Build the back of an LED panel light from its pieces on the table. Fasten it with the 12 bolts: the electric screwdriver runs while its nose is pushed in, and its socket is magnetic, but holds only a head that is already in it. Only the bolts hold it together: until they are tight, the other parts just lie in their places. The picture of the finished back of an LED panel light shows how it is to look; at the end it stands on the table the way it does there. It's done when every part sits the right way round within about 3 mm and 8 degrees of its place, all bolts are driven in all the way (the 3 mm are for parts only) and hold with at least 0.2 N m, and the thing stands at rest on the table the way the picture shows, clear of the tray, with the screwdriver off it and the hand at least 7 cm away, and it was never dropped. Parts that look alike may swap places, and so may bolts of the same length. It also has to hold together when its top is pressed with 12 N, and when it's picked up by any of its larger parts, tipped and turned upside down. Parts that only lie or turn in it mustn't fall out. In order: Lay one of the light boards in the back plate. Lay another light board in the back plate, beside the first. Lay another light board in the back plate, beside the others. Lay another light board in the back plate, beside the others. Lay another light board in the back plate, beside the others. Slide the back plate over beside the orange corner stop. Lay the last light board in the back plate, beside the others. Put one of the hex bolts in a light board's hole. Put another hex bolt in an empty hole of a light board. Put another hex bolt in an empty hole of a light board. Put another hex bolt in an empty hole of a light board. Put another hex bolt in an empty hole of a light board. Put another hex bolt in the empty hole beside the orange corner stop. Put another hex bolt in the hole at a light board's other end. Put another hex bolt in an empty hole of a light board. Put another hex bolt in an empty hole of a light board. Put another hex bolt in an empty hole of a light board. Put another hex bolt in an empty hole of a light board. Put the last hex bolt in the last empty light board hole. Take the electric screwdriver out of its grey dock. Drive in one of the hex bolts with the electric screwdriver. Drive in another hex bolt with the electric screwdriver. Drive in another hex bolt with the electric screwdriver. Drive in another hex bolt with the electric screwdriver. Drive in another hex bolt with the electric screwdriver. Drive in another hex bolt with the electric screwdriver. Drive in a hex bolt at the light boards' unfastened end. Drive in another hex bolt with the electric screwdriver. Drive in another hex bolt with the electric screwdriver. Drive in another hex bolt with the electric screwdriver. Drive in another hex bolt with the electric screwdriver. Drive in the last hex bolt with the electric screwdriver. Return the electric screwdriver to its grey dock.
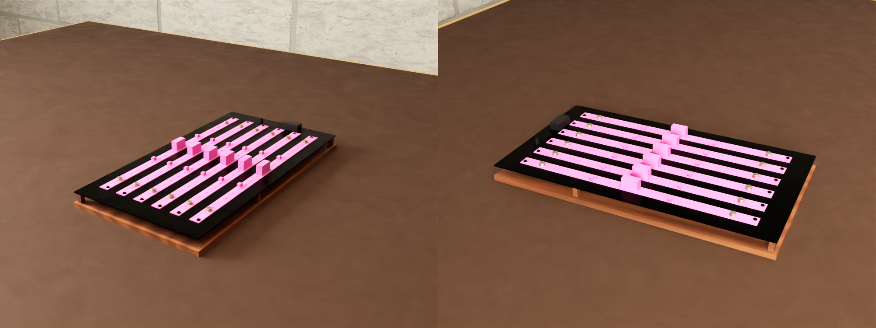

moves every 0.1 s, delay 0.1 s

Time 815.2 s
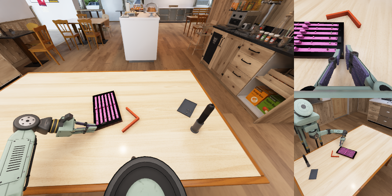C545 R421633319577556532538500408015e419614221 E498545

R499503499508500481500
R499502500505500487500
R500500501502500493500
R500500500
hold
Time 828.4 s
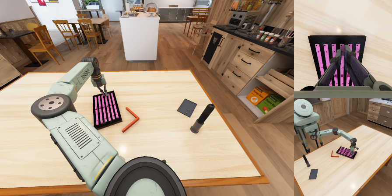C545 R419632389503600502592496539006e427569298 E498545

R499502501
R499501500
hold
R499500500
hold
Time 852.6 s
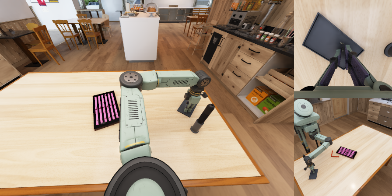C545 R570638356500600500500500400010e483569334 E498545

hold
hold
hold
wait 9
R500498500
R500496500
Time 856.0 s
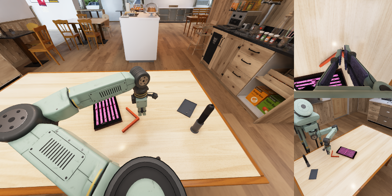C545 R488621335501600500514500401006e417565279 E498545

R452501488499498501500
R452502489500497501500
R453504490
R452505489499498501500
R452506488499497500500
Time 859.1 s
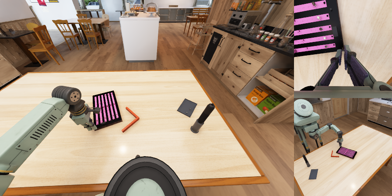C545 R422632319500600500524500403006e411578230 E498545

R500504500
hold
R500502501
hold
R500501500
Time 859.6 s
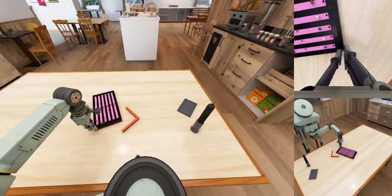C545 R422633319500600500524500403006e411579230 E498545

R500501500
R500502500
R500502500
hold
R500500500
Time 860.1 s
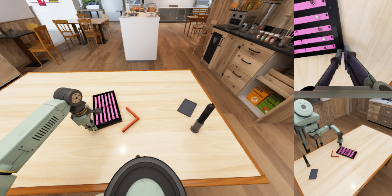C545 R422634319500600500524500403006e411579230 E498545

hold
hold
hold
hold
hold
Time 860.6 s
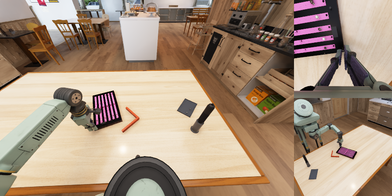C545 R422634319500600500524500403006e411579230 E498545

hold
hold
R500500500500500500503
hold
R500500499
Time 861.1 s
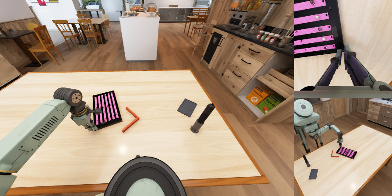C545 R422634319500600500524500403009e411579230 E498545

hold
R500500500500500500506
R500499501500499499500
R500498501501499497500
R501497500502499491500
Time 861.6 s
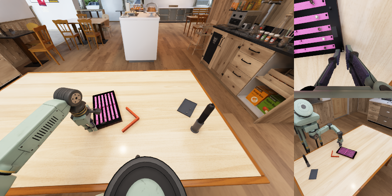C545 R422633319501600500525499403015e411579230 E498545

R501497500504497485500
R500499500506496480500
R500500499507496476500
R500500499509495473500
R500500499509495473500
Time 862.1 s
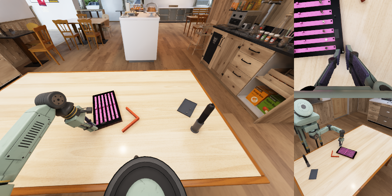C545 R422632319529595509530499404015e412589225 E498545

R500501499510495474500
R500501500510495474500
R499502500510497474500
R499503499510498474500
R498503499510499475500
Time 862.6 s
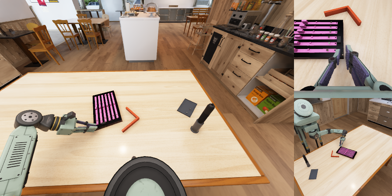C545 R422633319573562529538500407015e418612221 E498545

R497502499510500477500
R498502499507500483500
R500501499504500489500
R501500500502500495500
R500500500501500499500
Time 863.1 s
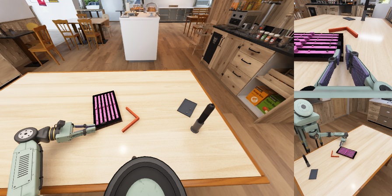C545 R421634318588531536538500408015e422623224 E498545

R500500500
hold
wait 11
R500500500500500500496
R500501500500499500500
R500501500500498500500
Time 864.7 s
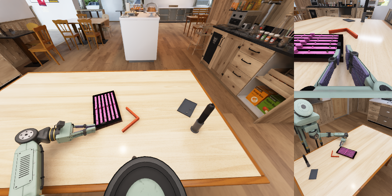C545 R421634318588531537538500408012e422623224 E498545

R500501501500497500500
R500501501500497500500
R501502501
hold
hold
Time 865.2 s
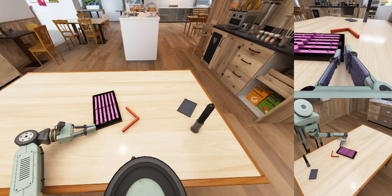C545 R422635318586531540542500409011e423624222 E498545

R500500500500500500496
hold
hold
hold
hold
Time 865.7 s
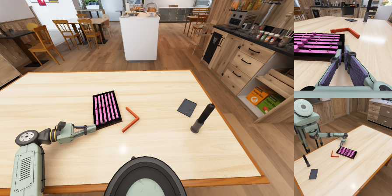C545 R422635318586531540542500409006e423624222 E498545

R500500500500500500497
hold
hold
hold
hold
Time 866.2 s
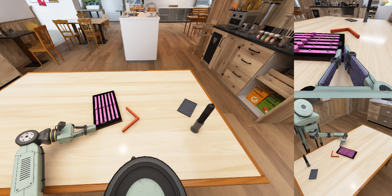C545 R422635318586531540542500409006e423624222 E498545

hold
hold
hold
hold
hold
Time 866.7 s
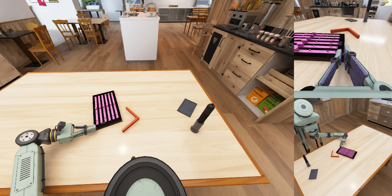C545 R422635318586531540542500409006e423624222 E498545

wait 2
R500499500499500502500
R501496500498500505500
R502492500495500511500
R503488500492500517500
R503486503489498521500
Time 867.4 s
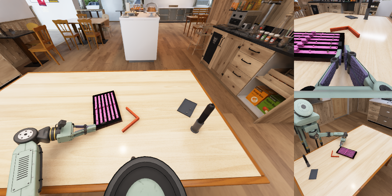C545 R422632318582543538542500409006e421617220 E498545

R503485508487495524500
R501486516487489523500
R499487525488483520500
R497490533489477515500
R495493538490472511500
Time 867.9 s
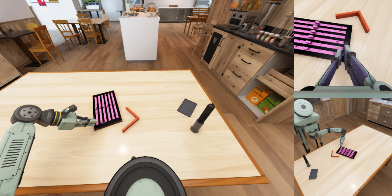C545 R423625327550579536559499420006e414596221 E498545

R494496543490470510500
R494498547489470509500
R494499549487469507500
R492500548486469506500
R491502547486470504500
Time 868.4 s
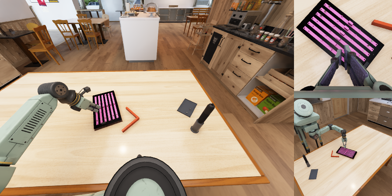C545 R420623351516593534593498463006e409574244 E498545

R491504547486470503500
R490507549486469501500
R490509550485470500500
R491511545486472499500
R493510537489476498500
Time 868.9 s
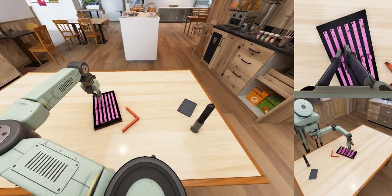C545 R415626377501599511599498517006e419566284 E498545

R495508525493483498500
R497507514496490499500
R498505505498496500500
hold
hold
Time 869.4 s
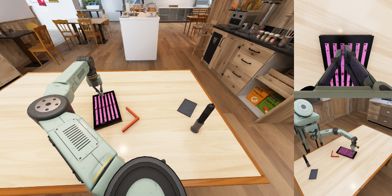C545 R413629387502600501592498538006e426569297 E498545

hold
hold
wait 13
R500501500
R499504501
R500505501499500500500
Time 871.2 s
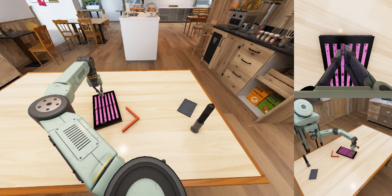C545 R413630387502600501592498538006e426569297 E498545

R500504501
R500502501499500501500
R500502501
R500501501
hold
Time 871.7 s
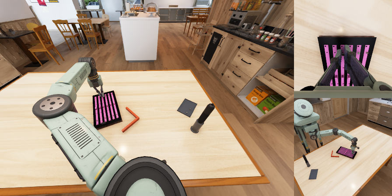C545 R413632387501600500592499538006e427570299 E498545

hold
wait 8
R500500500501500500500
R500500500502500501500
hold
hold
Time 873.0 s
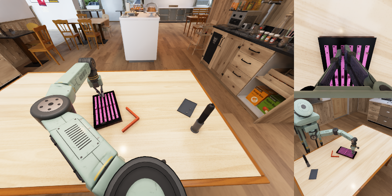C545 R413632387500600502592500538006e426570297 E498545

R500500500
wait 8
R500501500
R500502500
R500502500
R500502500
R500502500
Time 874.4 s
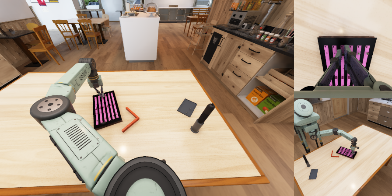C545 R413632387500600502592500538006e426570297 E498545

R500502501
R500502501
R500502500
R500502500
R500502500
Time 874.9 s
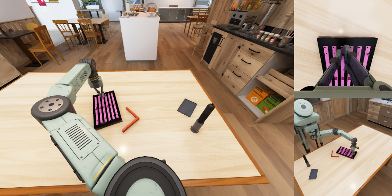C545 R413633387500600501592500538006e426571297 E498545

R500502500
R500502499
R500500500
hold
hold
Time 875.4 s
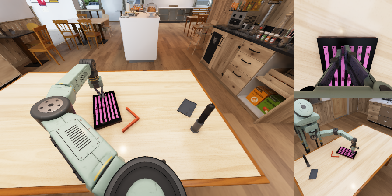C545 R413634387500600501592500538006e426571297 E498545

hold
hold
hold
hold
hold
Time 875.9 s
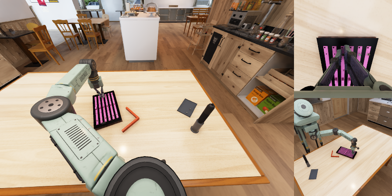C545 R413634387500600501592500538006e426571297 E498545

hold
R501500501500500500503
hold
R500500500
hold
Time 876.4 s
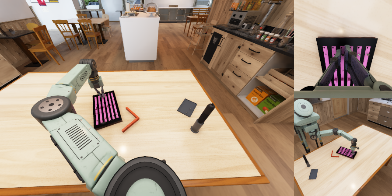C545 R413634388500600501592500538008e426571298 E498545

hold
hold
R499500500500500500503
hold
hold
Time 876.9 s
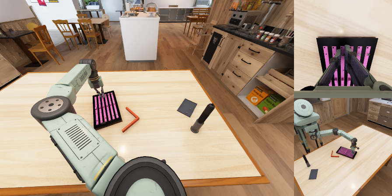C545 R413634387500600502592500538010e426571297 E498545

hold
hold
hold
hold
hold
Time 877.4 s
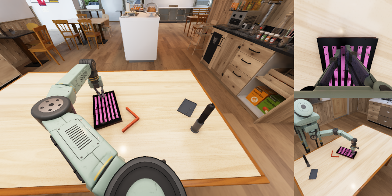C545 R413634387500600501592500538011e426571297 E498545

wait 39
R501499500
R501497500
R504494500500500500507
R513491498500501500500
R525489495500503500500
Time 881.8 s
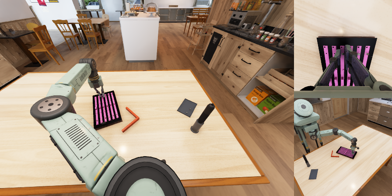C545 R414632387500600502592500538017e426569297 E498545

R537488491500504500500
R545488488500505500500
R549489487500506499500
R548491489499506499500
R548492491499505499500
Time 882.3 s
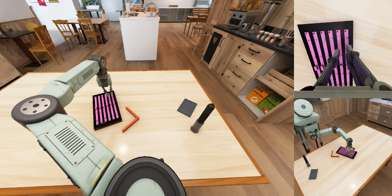C545 R436626382500600502595500530018e424563291 E498545

R549493492499505499500
R550494490499506499500
R552495489499506499500
R552496488500506500500
R550497489500506500500
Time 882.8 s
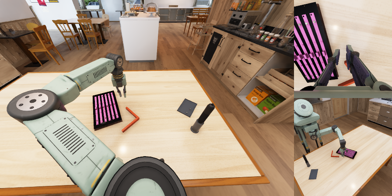C545 R463622376500600501598500520018e426558294 E498545

R548496488499505499500
R549496487499505499500
R549499487500506500500
R550501489500506500500
R551503490499506499500
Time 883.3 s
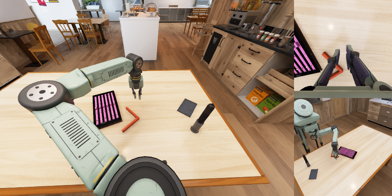C545 R489621370499600502600501509018e433555301 E498545

R551504490499506499500
R549505489500506500500
R551506489500506500500
R550507488500505499500
R552507488500505499500e526506523
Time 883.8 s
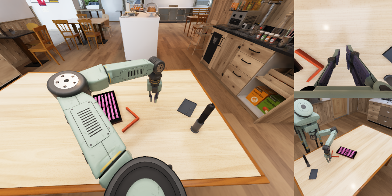C545 R517624364500600501600500498018e445555313 E498545

R550506488500506499500
R547506489500506500500
R546507490500505500500
R549509490500506499500
R548512490500506499500
